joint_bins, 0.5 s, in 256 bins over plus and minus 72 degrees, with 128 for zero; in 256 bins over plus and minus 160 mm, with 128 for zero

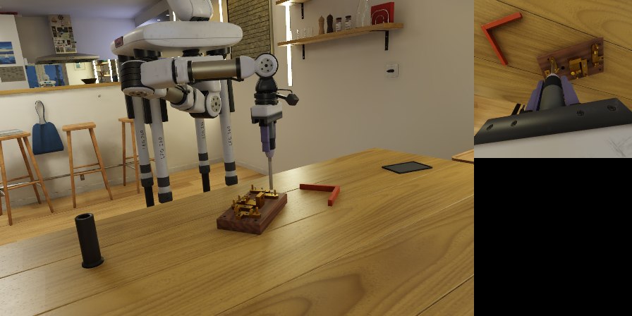R joints 63 107 -81 120 -71 90 28, 644 0 190, -1 0 -100, 50 -86 0, 31. Torso joints 575. Base. Camera 1426 -564 399, -84 49 -24, 52 85 -7

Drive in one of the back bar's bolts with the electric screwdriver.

128 127 126 129 126 127 129 1 128 128 128 128
